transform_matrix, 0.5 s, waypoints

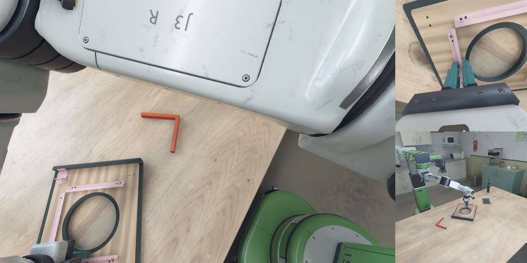R 654 357 38, 0 0 -100, 62 -78 0, 13. Base. Head -57 63. Camera 476 142 528, 24 -38 -89, -84 -54 0
matrix: 0.781 0.624 -0.002 0.654 0.624 -0.781 -0.001 0.357 -0.002 0.000 -1.000 0.038; gripper: 0.013
base: 0.000 0.000 0.000
head: -1.000 1.104

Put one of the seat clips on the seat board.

matrix: 0.779 0.627 -0.001 0.655 0.627 -0.779 0.000 0.353 -0.001 0.000 -1.000 0.096; gripper: 0.045
